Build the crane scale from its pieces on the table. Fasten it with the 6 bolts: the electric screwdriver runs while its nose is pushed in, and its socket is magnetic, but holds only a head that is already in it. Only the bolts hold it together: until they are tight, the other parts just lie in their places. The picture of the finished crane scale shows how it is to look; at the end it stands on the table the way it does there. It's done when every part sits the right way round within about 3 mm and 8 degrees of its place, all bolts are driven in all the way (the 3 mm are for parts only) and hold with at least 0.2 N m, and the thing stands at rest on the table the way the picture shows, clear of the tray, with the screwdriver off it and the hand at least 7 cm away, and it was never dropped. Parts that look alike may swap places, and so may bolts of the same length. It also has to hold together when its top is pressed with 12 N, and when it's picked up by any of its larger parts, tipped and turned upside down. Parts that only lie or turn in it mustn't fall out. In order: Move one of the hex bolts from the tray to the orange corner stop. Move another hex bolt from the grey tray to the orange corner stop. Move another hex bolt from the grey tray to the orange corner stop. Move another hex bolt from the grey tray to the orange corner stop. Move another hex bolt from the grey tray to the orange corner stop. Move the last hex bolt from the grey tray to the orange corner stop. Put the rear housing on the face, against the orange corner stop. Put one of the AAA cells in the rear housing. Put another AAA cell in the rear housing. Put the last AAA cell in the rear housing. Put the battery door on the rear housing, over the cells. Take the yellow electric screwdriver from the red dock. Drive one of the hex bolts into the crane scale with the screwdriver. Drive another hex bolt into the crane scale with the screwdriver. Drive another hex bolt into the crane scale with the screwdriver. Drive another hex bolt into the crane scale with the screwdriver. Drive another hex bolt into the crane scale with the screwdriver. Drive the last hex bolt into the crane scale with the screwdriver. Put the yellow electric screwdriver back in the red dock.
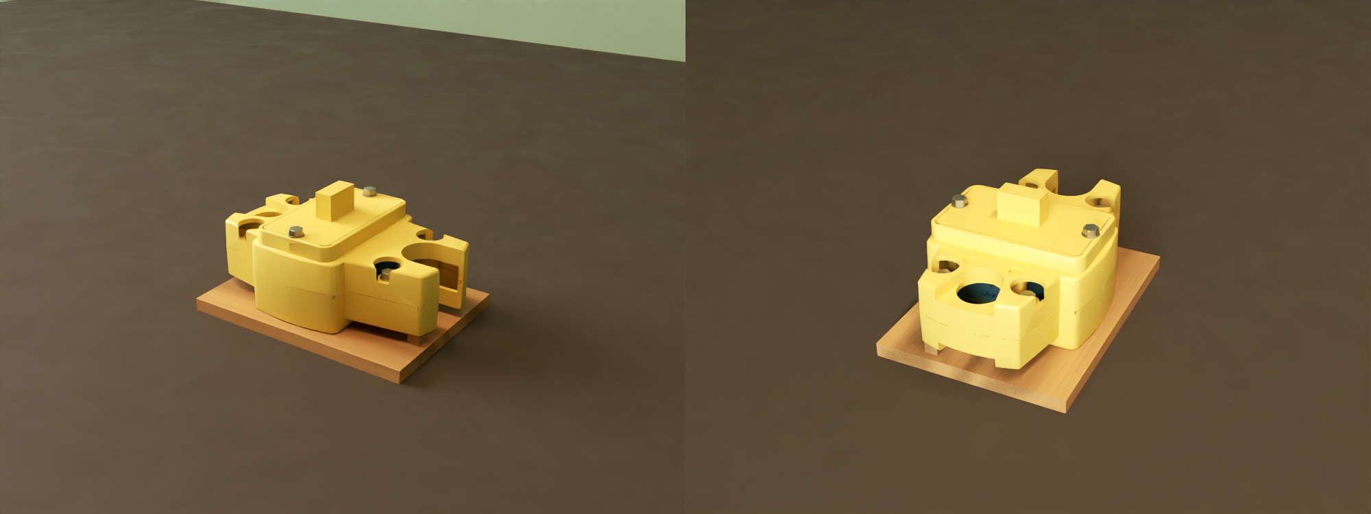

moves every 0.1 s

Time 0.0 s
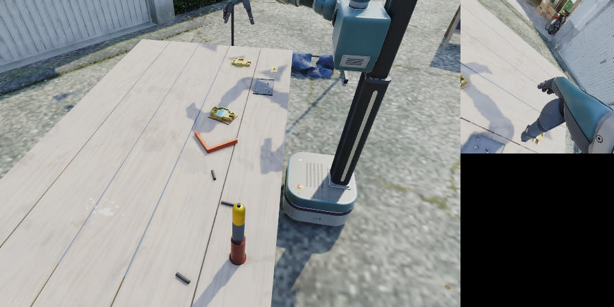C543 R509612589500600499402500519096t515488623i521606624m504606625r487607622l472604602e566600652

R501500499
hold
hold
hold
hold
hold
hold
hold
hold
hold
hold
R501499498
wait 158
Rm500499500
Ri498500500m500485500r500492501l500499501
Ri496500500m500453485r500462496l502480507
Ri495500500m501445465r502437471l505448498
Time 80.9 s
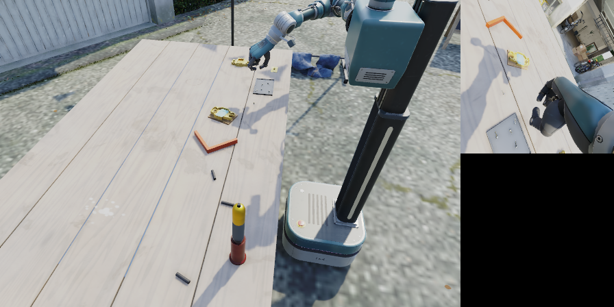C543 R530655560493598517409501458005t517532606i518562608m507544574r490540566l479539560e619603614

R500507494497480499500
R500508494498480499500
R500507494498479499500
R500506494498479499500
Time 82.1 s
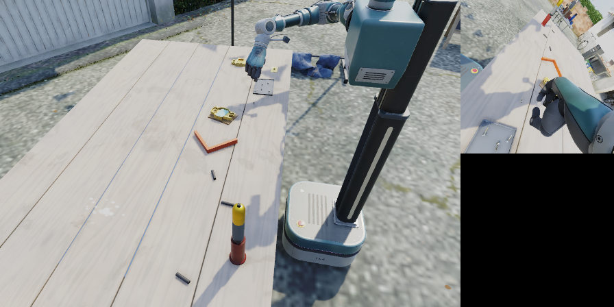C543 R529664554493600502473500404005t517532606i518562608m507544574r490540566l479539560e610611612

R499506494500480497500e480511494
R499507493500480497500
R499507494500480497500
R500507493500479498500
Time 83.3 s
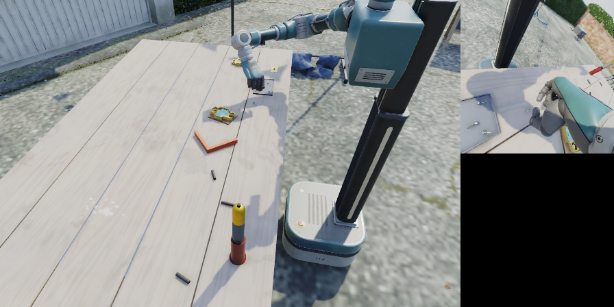C543 R528673547502600502554500416005t517532606i518562608m507544574r490540566l479539560e584623599

R499507493502480498500
R499507493502480498500
R500507493502479498500
R500507493502479498500e479495489
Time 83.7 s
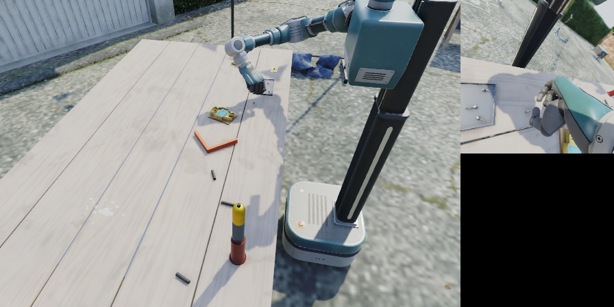C543 R528676545504600505576500435005t517532606i518562608m507544574r490540566l479539560e576625594

R500506493502480499500e477487492
R500506493503480499500e477483492
R500506493503480499500e478487490
R500507493502480499500e479487489
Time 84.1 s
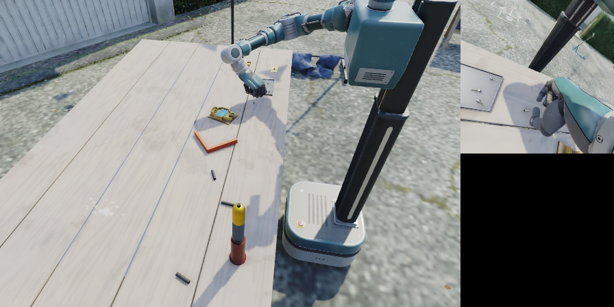C543 R527679542504599509591500459005t517532606i518562608m507544574r490540566l479539560e567620590

R500507494502480499500e479485489
R500507494502480499500e481485488
R500508495503482500500e483489488
R500509496502485500500e486491490
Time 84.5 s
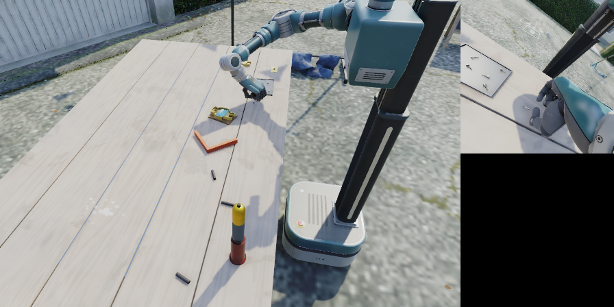C543 R527683541502599513599500484005t517532606i518562608m507544574r490540566l479539560e559614586

R500508497501491500500
R501506498501496500500
hold
R501501499500499500500
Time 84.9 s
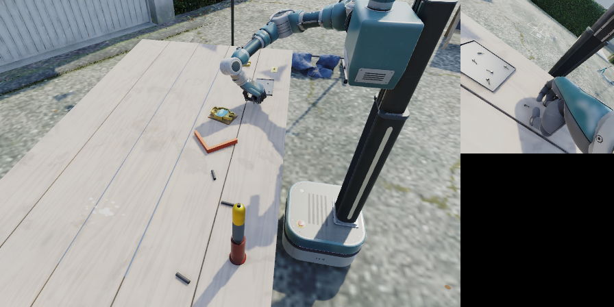C543 R527685541501599514599500490005t517532606i518562608m507544574r490540566l479539560e557613584

hold
hold
hold
hold
hold
hold
R501500499
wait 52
R501501500
R501503501
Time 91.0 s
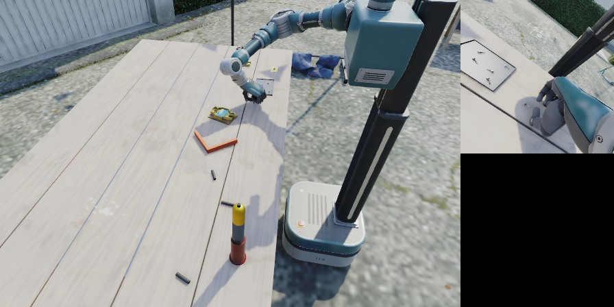C543 R527685541501599514600500491005t517532606i518562608m507544574r490540566l479539560e557614584

R501505502
R500505501
R501504502
R501504502
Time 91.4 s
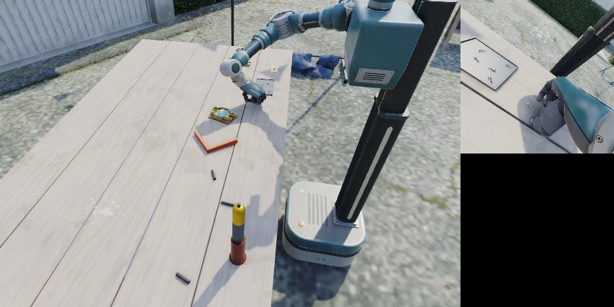C543 R527687542501599514600500491005t517532606i518562608m507544574r490540566l479539560e558614584

R501504503
R501505502
R501504501501501500500
R501504501
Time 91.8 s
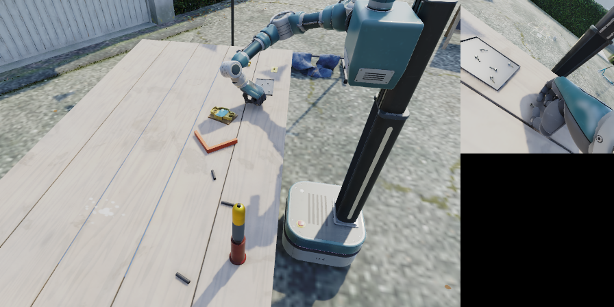C543 R527689543502599514599500490005t517532606i518562608m507544574r490540566l479539560e558615584

R501505500
R501506499
R501506498
R501506498
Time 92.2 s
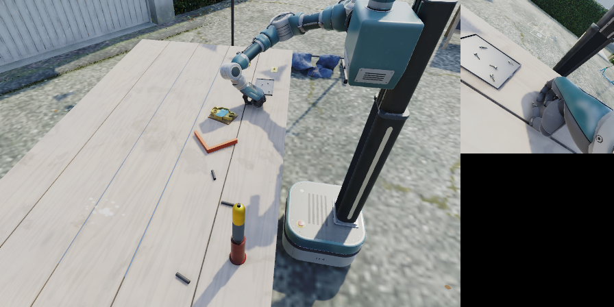C543 R527692543502599514599500490005t518533606i518562608m507544574r490540566l479539560e558616583

hold
R501499499
hold
hold
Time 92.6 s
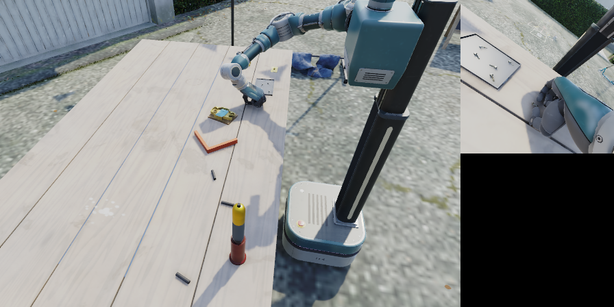C543 R527692543502599514599500490005t518532606i518562608m507544574r490540566l479539560e558616583

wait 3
Rt500504500i500496500
Rt500505500i501495500
R500500499i501495500
Ri501495500
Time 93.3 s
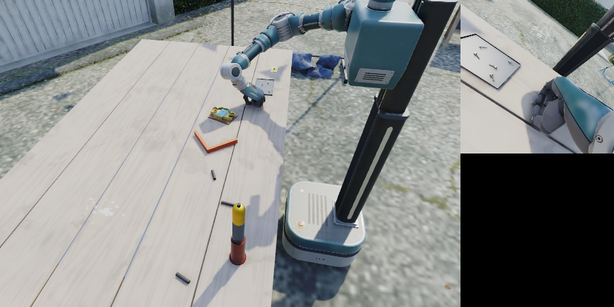C543 R527692543502599514599500490000t518537606i519557608m507544574r490540566l479539560e558616583

Ri500495500
Rt500501500i500495500
Rt500502500
Rt500504500
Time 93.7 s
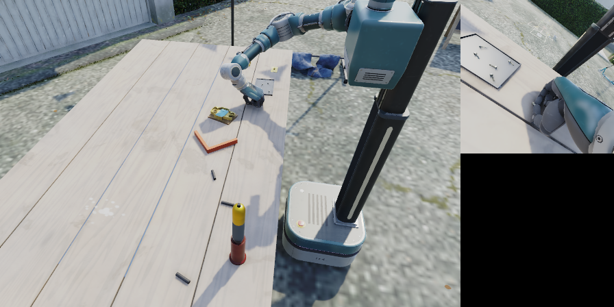C543 R527692543502599514599500490000t518538606i519552608m507544574r490540566l479539560e558616583

hold
Rt500500499i500498499m500500499r500500499l500500499
Rm500500498r500500498l500500498
hold
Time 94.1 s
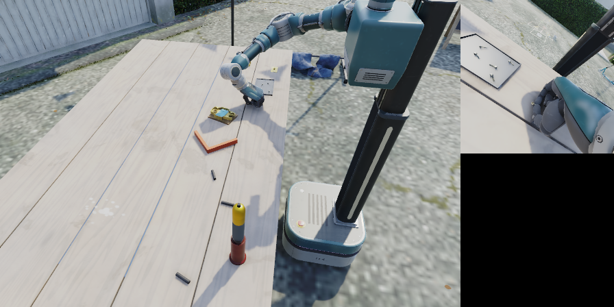C543 R527692543502599514599500490000t518538606i519552608m507544573r490540565l479539559e558616583

Rm500500498r500501498l500501498
Rt500502499
hold
Rm500500499r500500499l500500499
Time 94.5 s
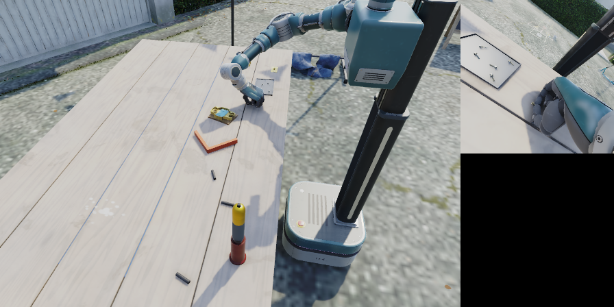C543 R527692543502599514599500490000t518538606i519551608m507544571r490541563l479540557e558616583

hold
R501500499t500501500
hold
hold
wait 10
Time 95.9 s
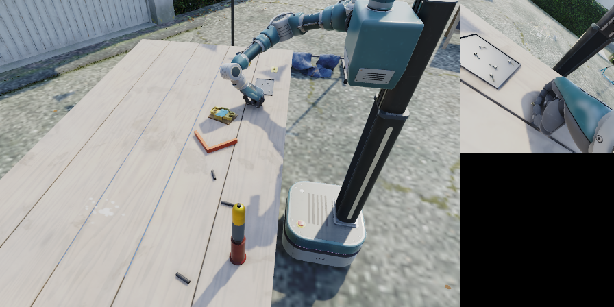C543 R527692543502599514599500490000t518538606i519551608m507544570r491541563l479540556e558616583

R501499499
R501497500
R500493500
R500489499t500502499
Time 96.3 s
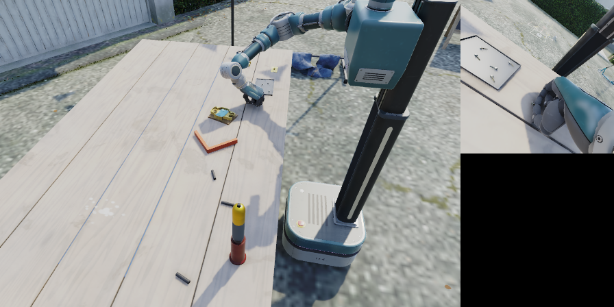C543 R527690543502599514599500490000t518538606i519551608m507544570r491541563l479540556e558616583

R500487498
R501487499
R500490499
R500493499
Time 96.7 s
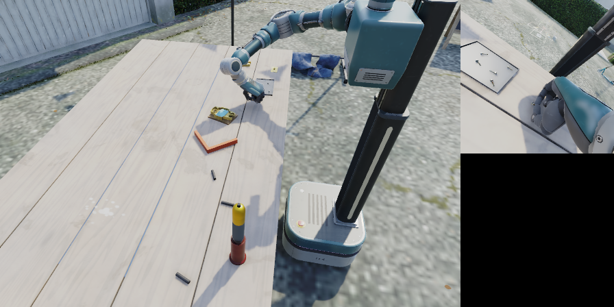C543 R527686543502599514599500490000t518538606i519551608m507544570r491541563l479540556e558614585

R501496499
hold
hold
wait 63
R500499498
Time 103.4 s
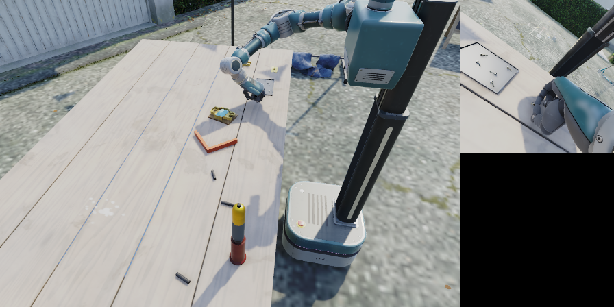C543 R527685543502599514599500490000t518538606i519551608m507544570r491541563l479540556e558614585

R500498496500503500500t501501499
R499495493499506500500
R498492489498512500500
R496488486498516501500
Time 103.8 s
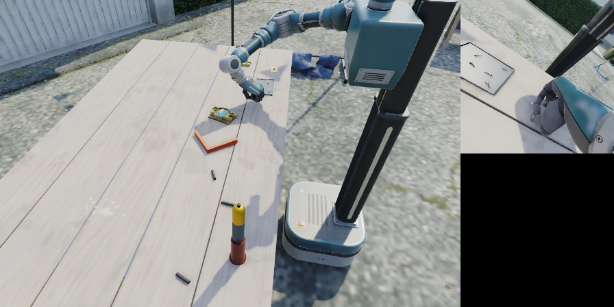C543 R527683541503599513598500482000t518538606i519551608m507544570r491541563l479540556e558614585

R494486483498519501500
R493485481498520501500
R493485481497521501500
R493485481498520501500e501496504
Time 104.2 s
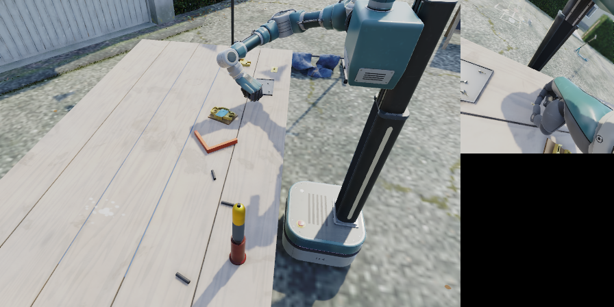C543 R524678534505599509590500456000t518538606i519551608m507544570r491541563l479540556e559614585

R493487482498520502500
R493490481498520502500
R493494481497521502500
R494497481498521502500
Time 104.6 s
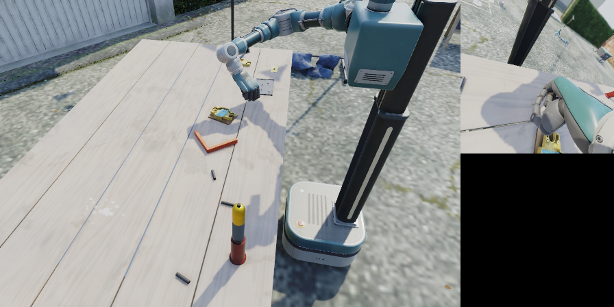C543 R521674526504600505574500432000t518538606i519551608m507544570r491541563l479540556e560613587

R495500481498520502500
R495501481498520502500
R496500480498520502500
R496499480499521503500t499502500e506501504
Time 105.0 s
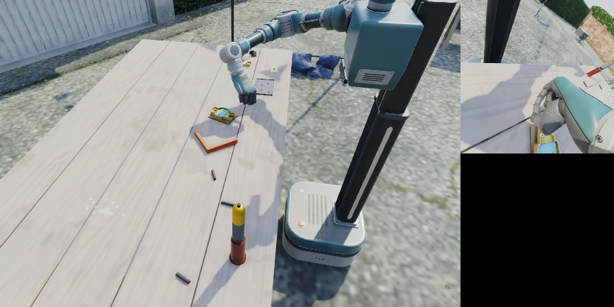C543 R518674519503600502552500414000t518538606i519551608m507544570r491541563l479540556e562616588

R495498480499521503500
R494498480499520503500
R495499480499520503500t500501499i500498499
R495500481499520503500
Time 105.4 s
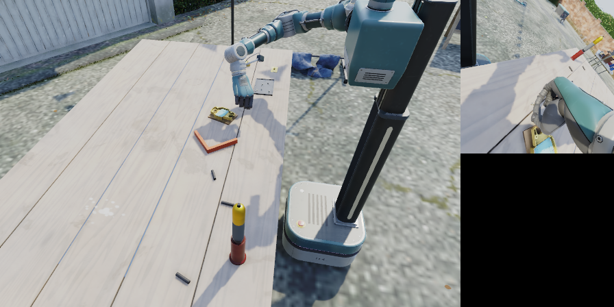C543 R516673511499600501525501403000t518539606i519551608m507544570r491541563l479540556e564616589

R494499481499521503500
R493499481499520503500
R494499480500520503500i500499499e498498499
R495500480500520503500
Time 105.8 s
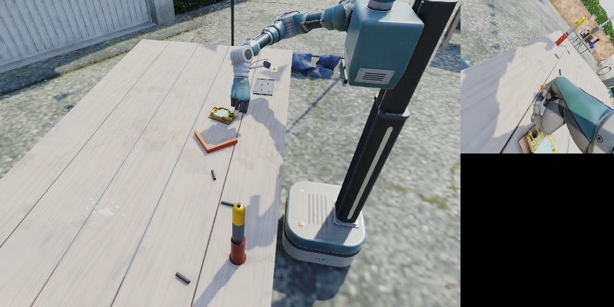C543 R513674504496600501497501400000t518538606i519551608m507544570r491541563l479540556e564617589

R494500480500521503500
R494501481500521502500
R494500481501521502500
R494499480501520503500
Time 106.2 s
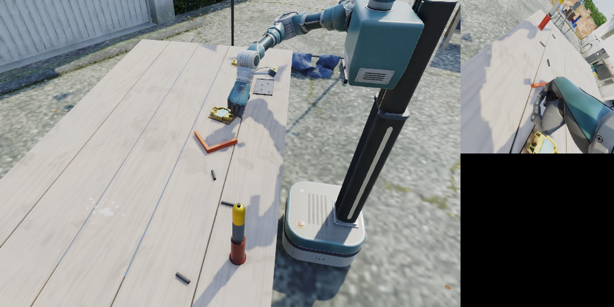C543 R510674496493600503469501405000t518538606i519551608m507544570r491541563l479540556e562618587

R495501480501520503500
R495503480501521503500
R495505480502521502500
R493505479502521503500
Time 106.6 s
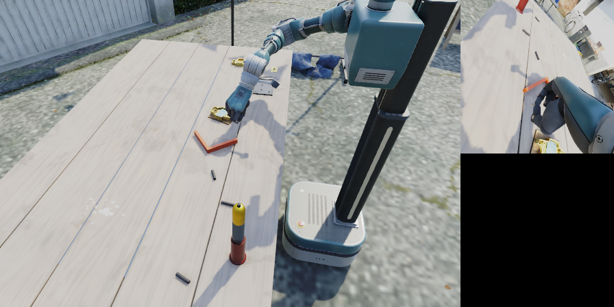C543 R507675489491599507443501418000t518538606i519551608m507544570r491541563l479540556e560623580

R493506479502520503500
R493506479502520502500
R495506480502521502500
R496506481502520502500
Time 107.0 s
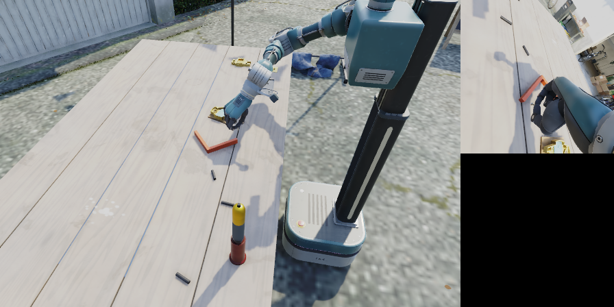C543 R504677481491599512422501437000t518538606i519551608m507544570r491541563l479540556e556631569

R496508484502516502500
R496509487502512501500
R498510492501507501500e497505487
R500508496
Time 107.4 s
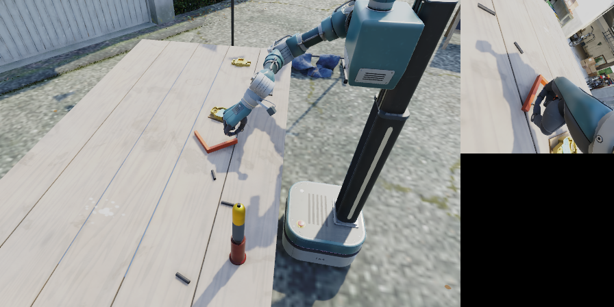C543 R503681476492599515412500452000t518538606i519551608m507544570r491541563l479540556e555635560

R500504499500501501500
hold
hold
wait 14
R501501499
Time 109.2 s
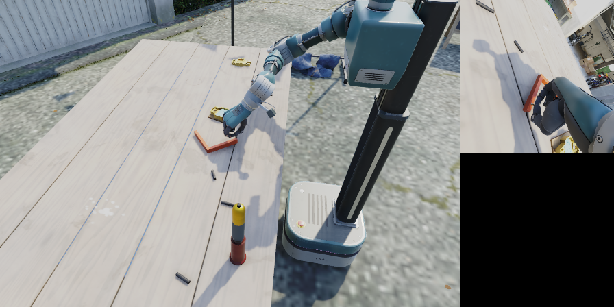C543 R502682476492598515412500453000t518538606i519551608m507544570r491541563l479540556e555636560

R501503499
R501505499501500499500
R500506499
R500506499
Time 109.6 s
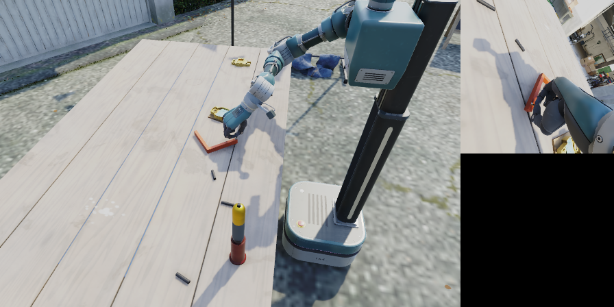C543 R502684476492598516412501453000t518538606i519551608m507544570r491541563l479540556e555636559

R501505499
R501505499
R501505499
R501506499
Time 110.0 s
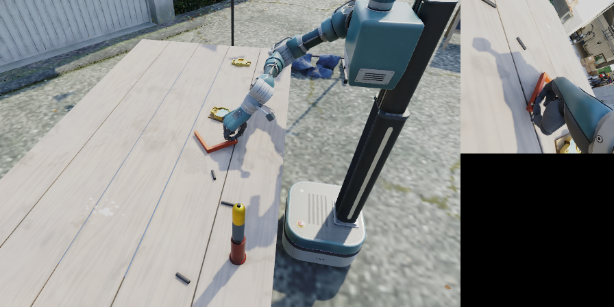C543 R502686476493598516412501453000t518538606i519551608m507544570r491541563l479540556e556637559

R501505500
R501500499i500499500
hold
hold
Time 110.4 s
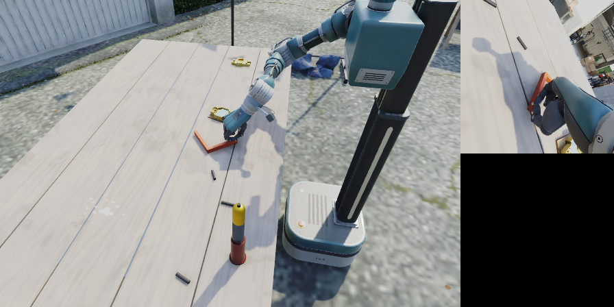C543 R502686476492598516412501453000t518538606i519551607m507544570r491541563l479540556e556637559

hold
hold
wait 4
R500500500
R499500501
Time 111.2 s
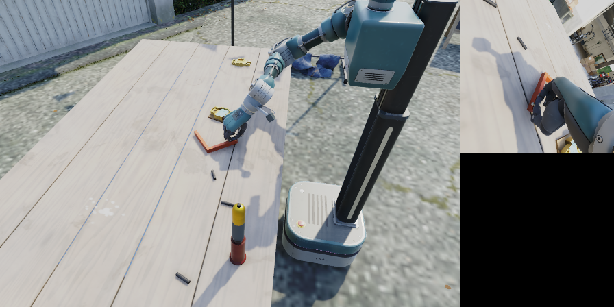C543 R502686476492598516412501453000t518538606i519551608m507544570r491541563l479540556e556637559

R499500502
R499500502
R499500502
Rt501502499
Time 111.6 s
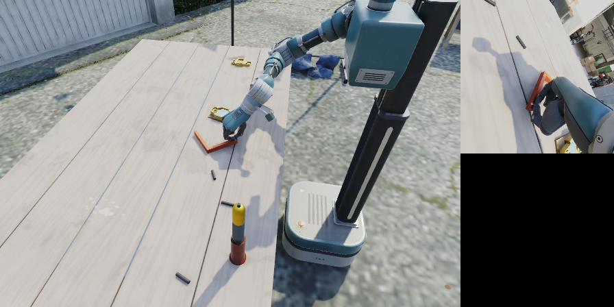C543 R502686477492598516412501453000t518538606i519551608m507544570r491541563l479540556e556637559

hold
hold
hold
Re512517495
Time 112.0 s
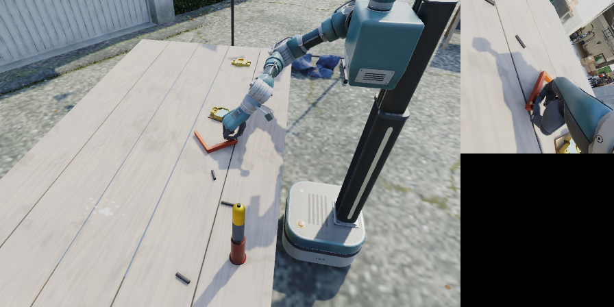C543 R502686477492598516412501453000t518538606i519551608m507544570r491541563l479540556e556637560

Rt500501500
Rt500499500i500501500
Rt500498500
Rt500497500i500503500
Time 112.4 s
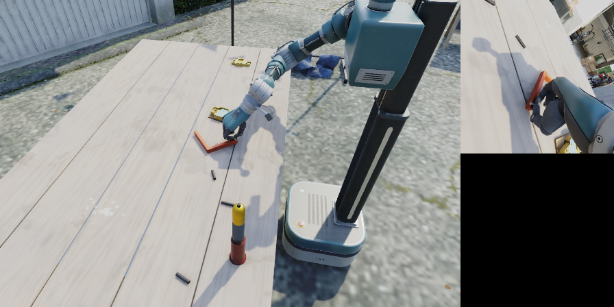C543 R502686477493598516412501453000t518537606i519551607m507544570r491541563l479540556e559641558

Rt500497500i499504500
hold
Rt500501500i499503501
Ri500501501
hold
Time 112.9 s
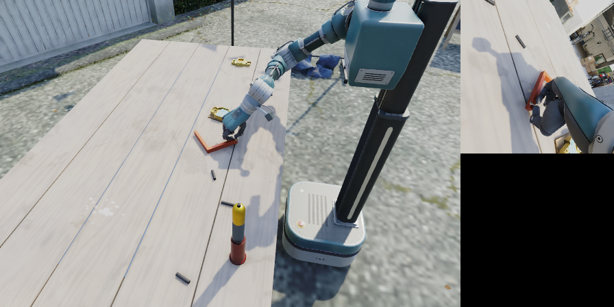C543 R502686477492598516412501453000t518536606i519555608m507544570r491541563l479540556e559641558

hold
hold
hold
hold
hold
Ri499501500
hold
hold
hold
hold
hold
hold
hold
hold
hold
Ri500500501
hold
hold
hold
hold
hold
hold
hold
hold
hold
Ri499500500
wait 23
Ri500500499
R501499499
R501496499
R502491501i500503500m500500501r500500501l500500501
R503486505499501500500m500500502r500500502l500500502
